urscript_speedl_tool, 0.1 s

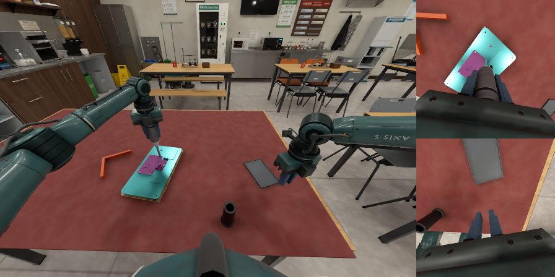R 257 392 278, 1 100 1, 96 -1 27, 16. L -240 362 492, 1 100 0, 96 -1 30, 36. Base. Camera 524, 0 61 79, 100 0 0

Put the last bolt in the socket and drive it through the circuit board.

speedl(in_tool([0.000, 0.000, 0.000, 0.00, 0.00, 0.00]), a=5) # right
rq_move(218) # right
speedl(in_tool([-0.007, -0.005, 0.011, 0.00, 0.00, 0.00]), a=5) # left
rq_move(254) # left
set_base([0.000, 0.000, 0.00])
